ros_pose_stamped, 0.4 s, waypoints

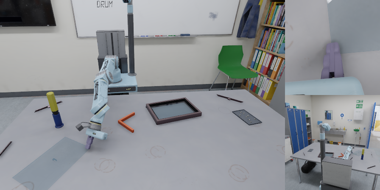R 902 -104 777, 58 -34 -74, -51 -86 0, 0. Base. Camera 1561 88 1414, -87 11 -48, 12 99 0
pose: {position: {x: 0.9015, y: -0.1041, z: 0.7775}, orientation: {x: 0.901, y: -0.245, z: 0.346, w: 0.092}}
gripper: {position: 0.0000}
base: {forward: 0.0000, left: 0.0000, turn_left: 0.000}

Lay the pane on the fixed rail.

pose: {position: {x: 0.8974, y: -0.1023, z: 0.7751}, orientation: {x: 0.903, y: -0.245, z: 0.342, w: 0.091}}
gripper: {position: 0.0050}
